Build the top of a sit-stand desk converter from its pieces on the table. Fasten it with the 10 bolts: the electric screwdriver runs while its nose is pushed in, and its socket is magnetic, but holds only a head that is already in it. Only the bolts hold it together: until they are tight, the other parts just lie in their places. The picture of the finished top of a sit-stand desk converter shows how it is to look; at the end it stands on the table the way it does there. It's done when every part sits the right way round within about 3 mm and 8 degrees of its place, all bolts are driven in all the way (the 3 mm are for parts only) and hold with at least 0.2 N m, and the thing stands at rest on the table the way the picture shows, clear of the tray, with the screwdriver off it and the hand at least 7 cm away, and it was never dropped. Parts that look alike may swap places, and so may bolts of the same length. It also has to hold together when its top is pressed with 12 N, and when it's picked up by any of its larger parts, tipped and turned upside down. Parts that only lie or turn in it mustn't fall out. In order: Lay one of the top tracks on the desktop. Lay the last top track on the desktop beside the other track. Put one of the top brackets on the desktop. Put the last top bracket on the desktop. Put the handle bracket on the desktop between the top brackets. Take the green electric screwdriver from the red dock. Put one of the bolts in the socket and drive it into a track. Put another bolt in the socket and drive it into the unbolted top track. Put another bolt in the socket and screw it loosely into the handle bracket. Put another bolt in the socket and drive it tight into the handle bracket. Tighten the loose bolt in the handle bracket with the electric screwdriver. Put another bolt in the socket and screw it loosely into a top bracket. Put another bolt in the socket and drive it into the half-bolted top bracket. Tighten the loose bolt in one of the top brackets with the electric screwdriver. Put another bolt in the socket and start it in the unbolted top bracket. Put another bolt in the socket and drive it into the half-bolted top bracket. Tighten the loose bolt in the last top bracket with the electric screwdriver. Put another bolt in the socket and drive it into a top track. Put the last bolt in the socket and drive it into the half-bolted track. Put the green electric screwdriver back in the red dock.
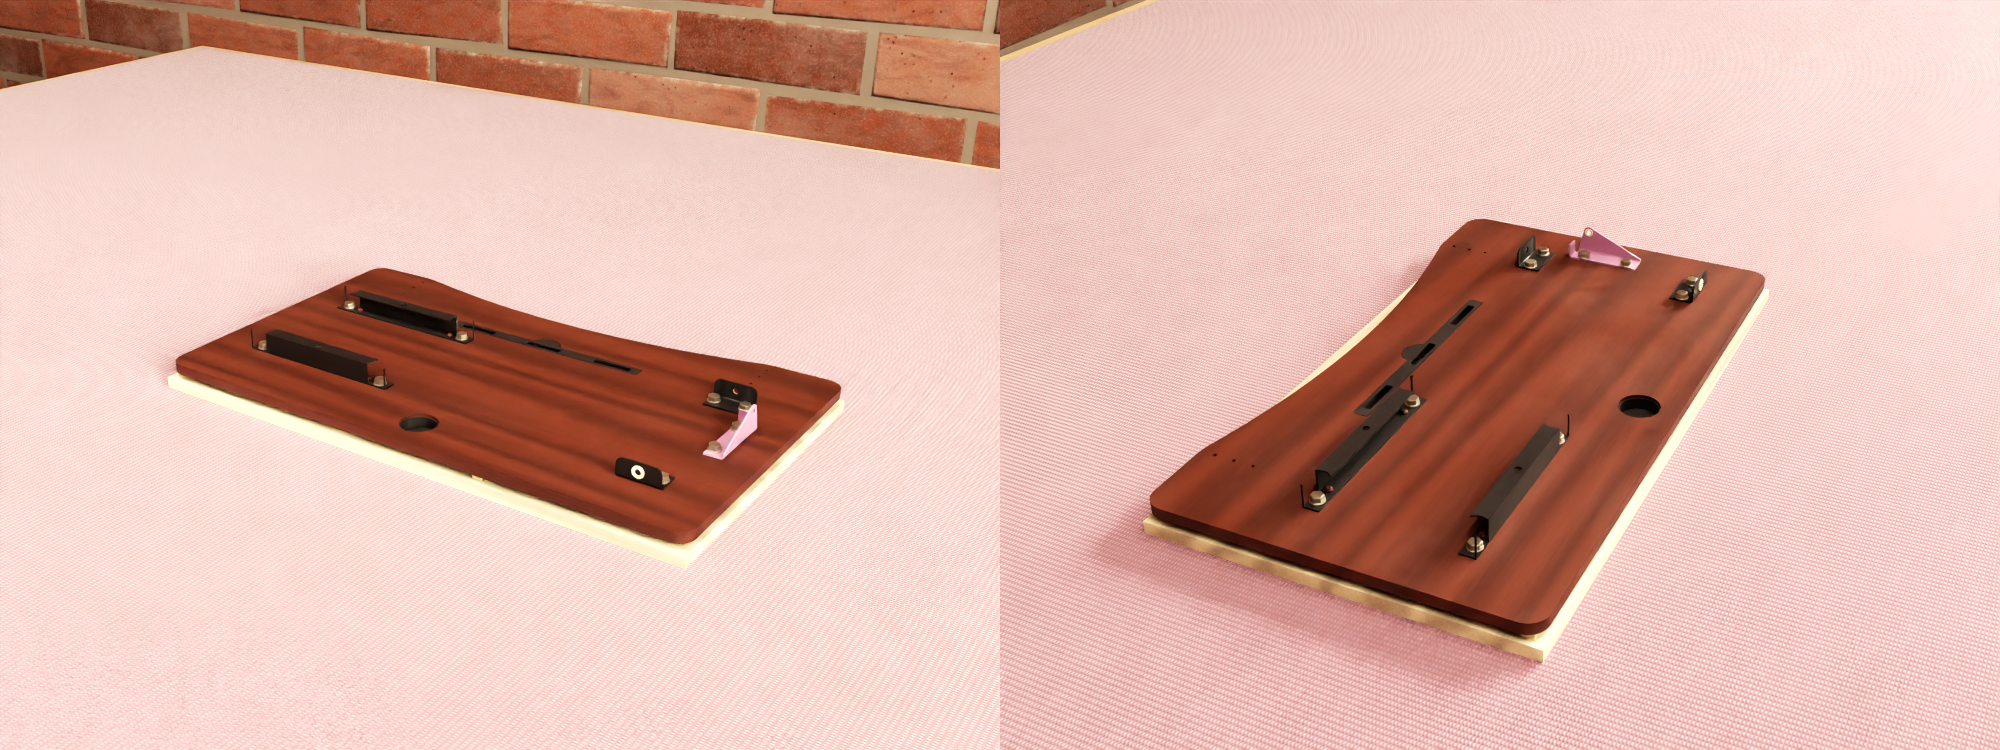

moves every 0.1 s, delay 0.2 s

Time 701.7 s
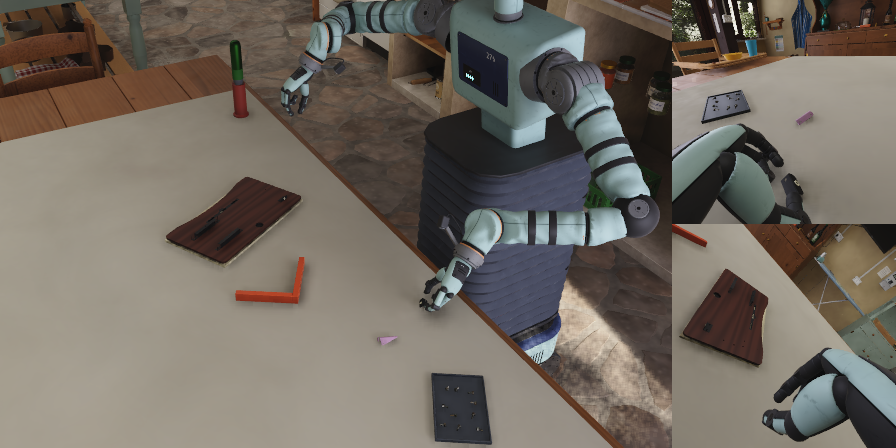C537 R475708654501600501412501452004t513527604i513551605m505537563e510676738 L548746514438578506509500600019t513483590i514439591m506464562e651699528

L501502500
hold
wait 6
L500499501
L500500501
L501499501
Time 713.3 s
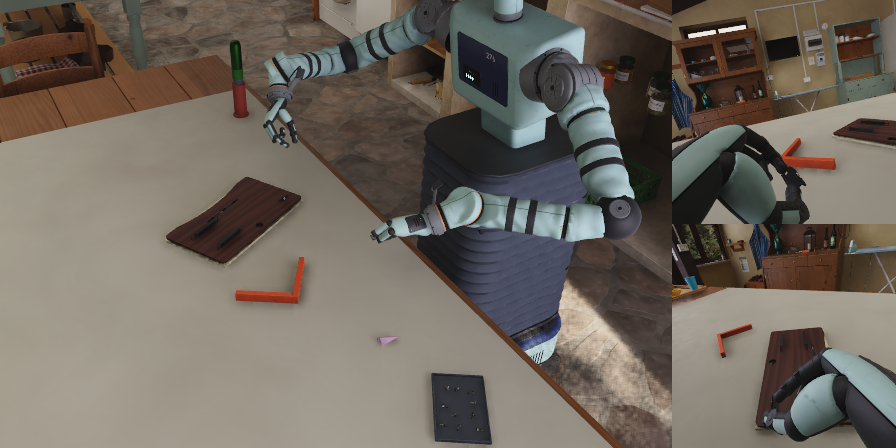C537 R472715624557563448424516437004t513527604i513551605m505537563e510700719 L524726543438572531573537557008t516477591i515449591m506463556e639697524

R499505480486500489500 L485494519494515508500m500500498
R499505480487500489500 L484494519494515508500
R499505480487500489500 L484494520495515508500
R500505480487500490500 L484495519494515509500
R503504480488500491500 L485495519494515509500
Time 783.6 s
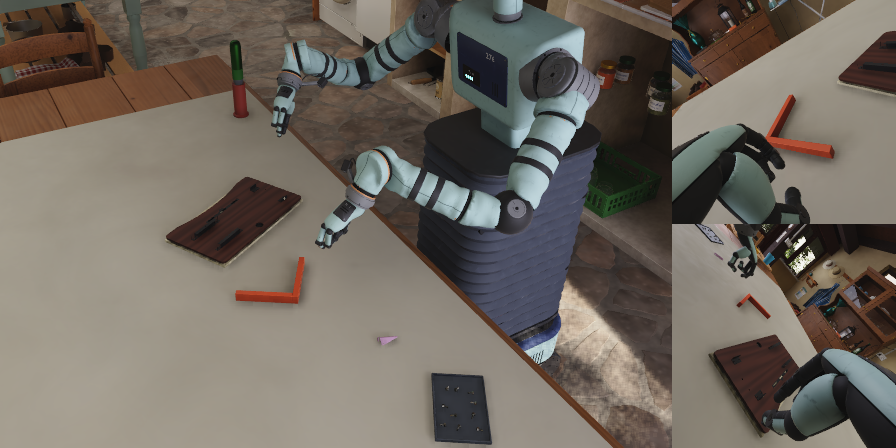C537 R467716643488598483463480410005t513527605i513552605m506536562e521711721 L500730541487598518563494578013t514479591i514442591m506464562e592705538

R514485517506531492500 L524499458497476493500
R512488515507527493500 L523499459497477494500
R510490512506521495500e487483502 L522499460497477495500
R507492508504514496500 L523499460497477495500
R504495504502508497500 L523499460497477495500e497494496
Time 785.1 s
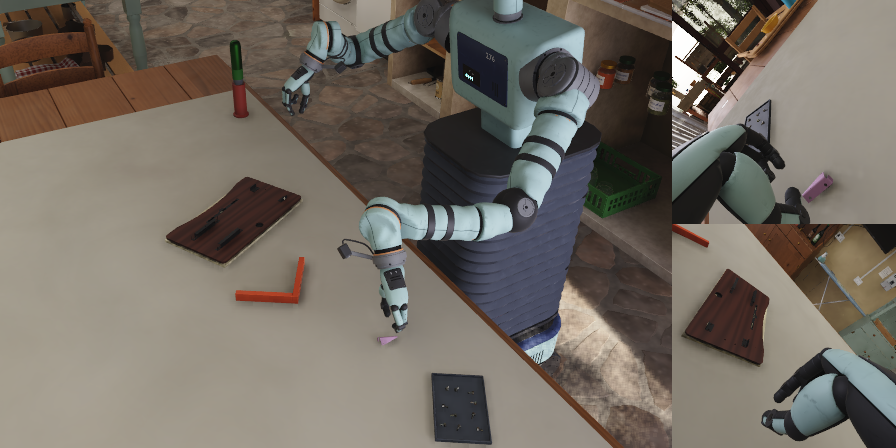C537 R476708654501600501413502451005t513527605i513552605m506536562e515698729 L529737489500600500465500594013t514479591i514442591m506464563e593701534

L501498500
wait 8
L501501501
L501504501
L501509500500499500500
L501513500
L501514500e499498499
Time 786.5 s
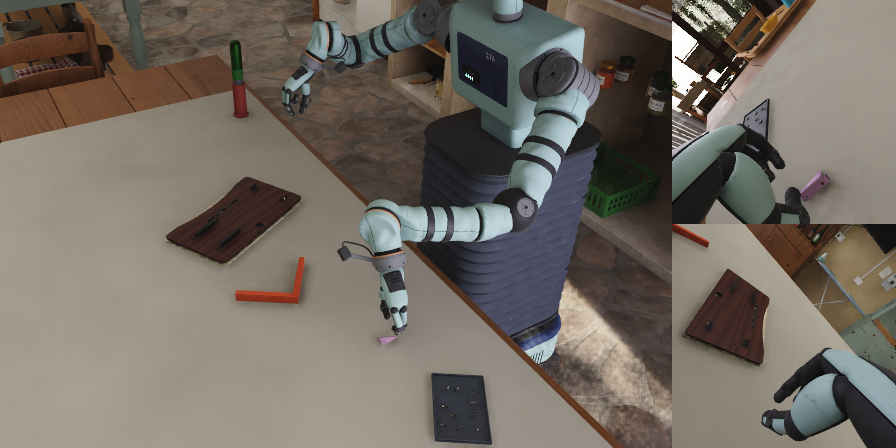C537 R476708654501600501413502451005t513527605i513552605m506536562e515698729 L529739489500600500465500594013t514479591i514442591m506464563e593701534

L502514500
L502511500
L501507501501499500500
L501504501
L501502500
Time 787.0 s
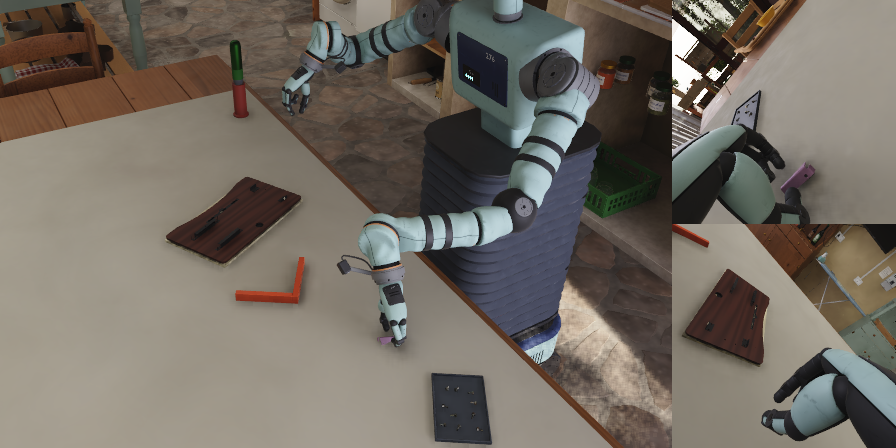C537 R476708654501600501413502451005t513527605i513552605m506536562e515698729 L529747489500600500464500593013t514479591i514442591m506464563e593701534

hold
hold
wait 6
L501499501
L501501501499500501500
L502502501
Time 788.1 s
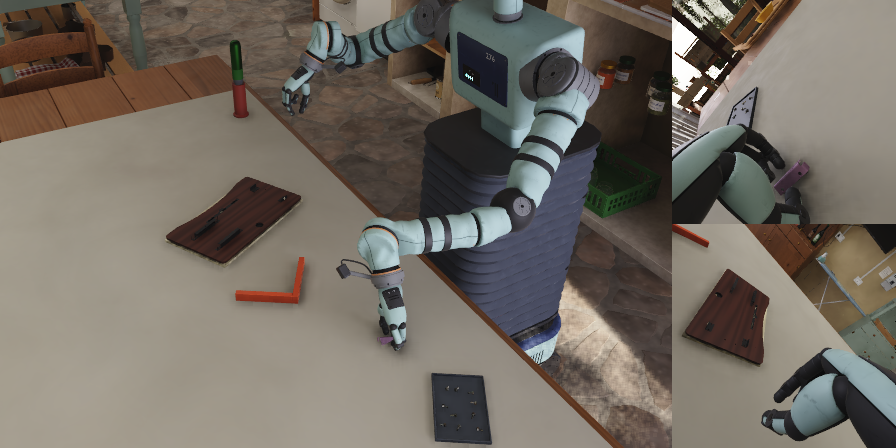C537 R476708654501600501413502451005t513527605i513552605m506536562e515698729 L529749489500600501463499593013t514479591i514442591m506464563e592701535

hold
Li499500501
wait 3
L501502501
Li499499501
Li499499502e495509511
R501499500 L502501500t500495500i500504501
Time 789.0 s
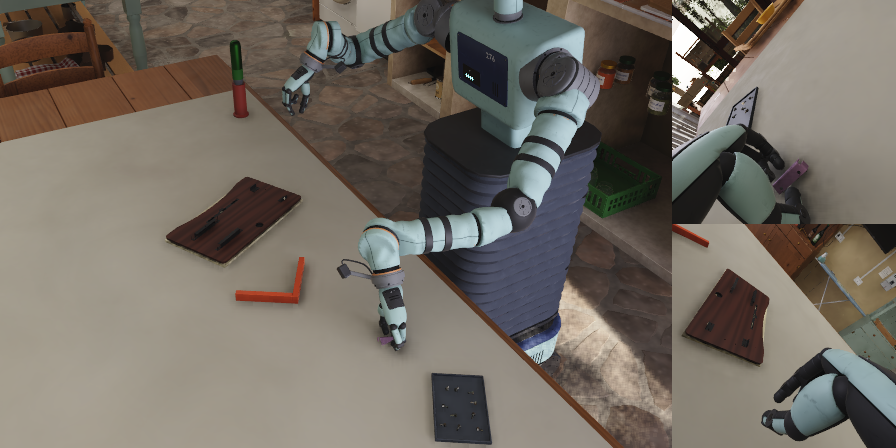C537 R476708655501600501413501451005t513527605i513552605m506536562e515698729 L529749489499600499463500593013t514479590i514443591m506464563e592702535

Lt501495500
L501501501i501504501
Li500504501
Li500504501
Lt500498500i500504501
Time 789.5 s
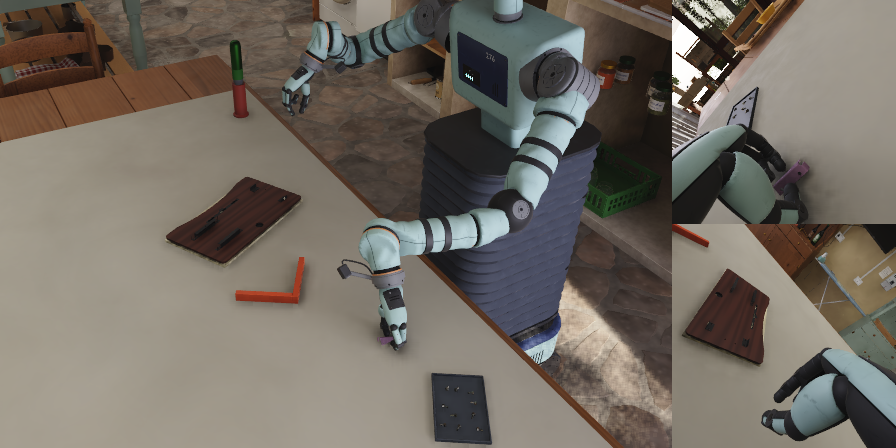C537 R476708655501600501413501451005t513527605i513552605m506536562e515698729 L529749488499600499463500593007t514475590i515446591m506464563e592704537

Lt500498500i501504500
Lt500497500i501504500
Lt500501500i500501500
Lt500499499i500502499m500500498
L501500501m500500497
Lt500498499i500503499
L501500501m500500497
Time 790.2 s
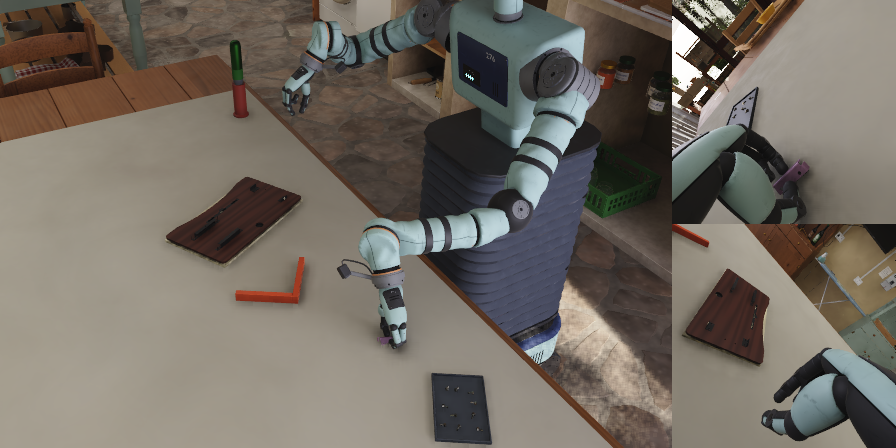C537 R476708655501600501413502451005t513527605i513552605m506536562e515698729 L529749488499600499463500593003t515473590i515451591m506464562e591704537

hold
Lm500500498
Lm500499498
hold
Li500502500
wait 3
L501499501
L501497501t501498500
L501494501i501503499
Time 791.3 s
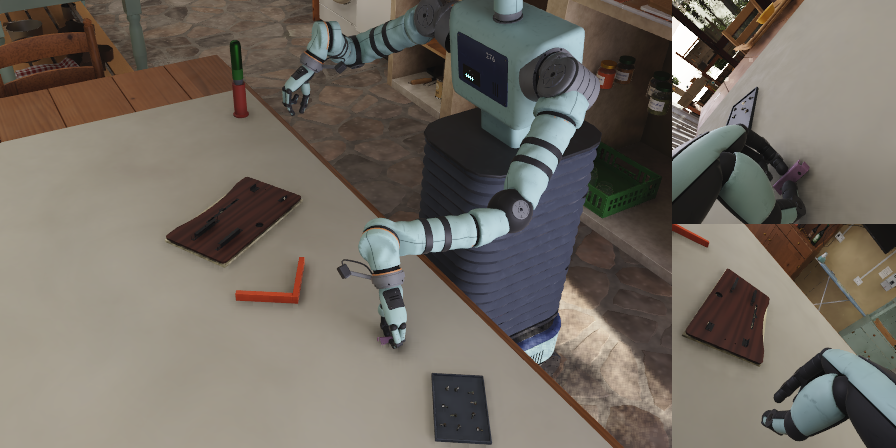C537 R476708655501600501413502451005t513527605i513552605m506536562e515698729 L529749489499600500463500593003t514473590i515451591m506463557e592704537

L501490501
L501487501t500497499
L502485501
L502483501
L501481500
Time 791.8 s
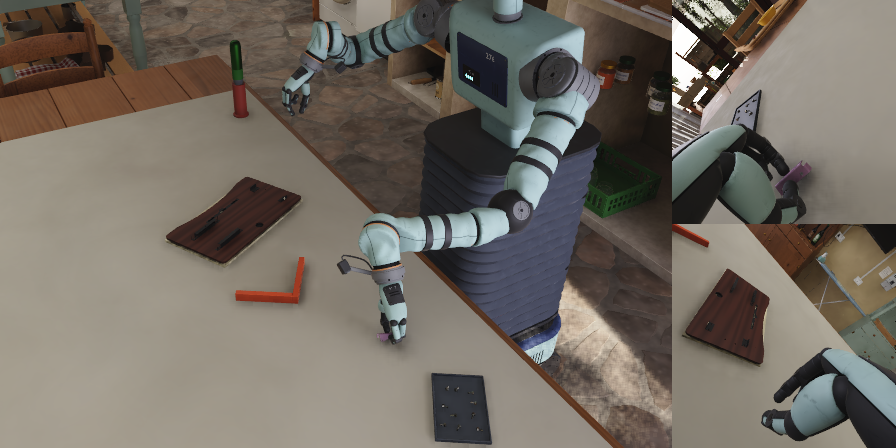C537 R476708655501600501413502451005t513527605i513552605m506536562e515698729 L529746489499600500463500593003t515473590i516452591m506463556e592704537

L500481500t501497499
L501482501
L501484501
L501487500
L501490500
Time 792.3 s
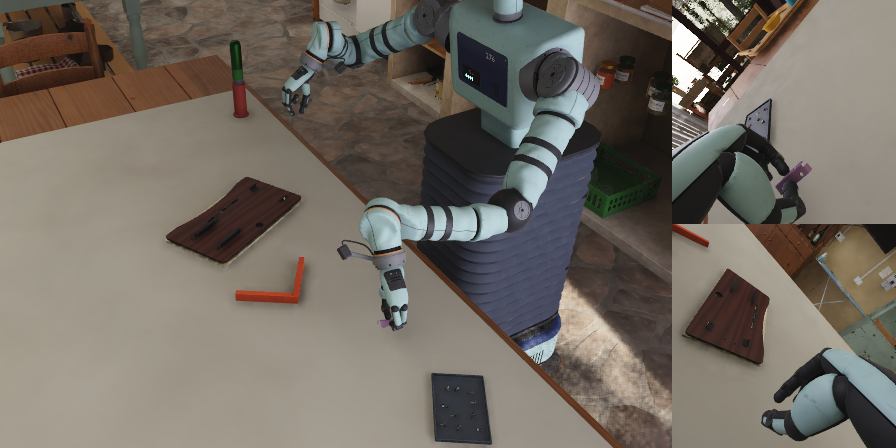C537 R476708655501600501413502451005t513527605i513552605m506536562e515698729 L529737489499600500463500593003t515473591i516452591m506463556e591703537

L501492500
hold
L501497501
hold
hold
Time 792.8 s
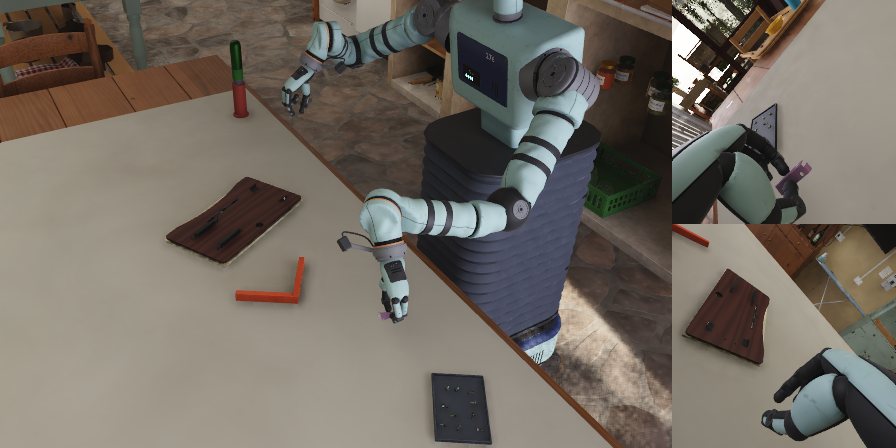C537 R476708655501600501413502451005t513527605i513552605m506536562e515698729 L529732489499600500463500593003t515473591i516452591m506463556e590703537

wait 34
Li500502499
hold
hold
hold
hold
hold
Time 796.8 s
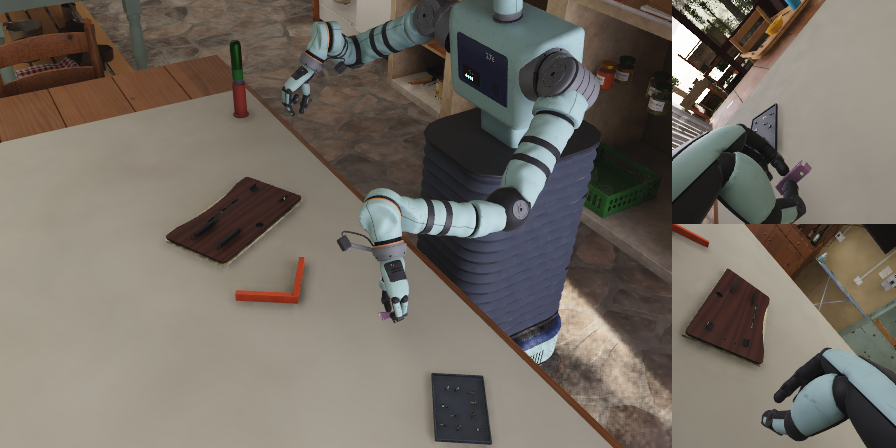C537 R476708655501600501413502451005t513527605i513552605m506536562e515698729 L529732489499600500463500593003t515473591i516452591m506463556e590703537

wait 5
R501498499499501500500 L501498501
R501499498499502499500 L500498502500502501500
R501500495498504498500 L499498504501504501500
R500500493496506497500 L499498506501504501500
R500500490494509495500 L498498508501506502500e505501497
R501501488493511494500 L497498510502508502500
R500502486492512493500 L496497511502509503500
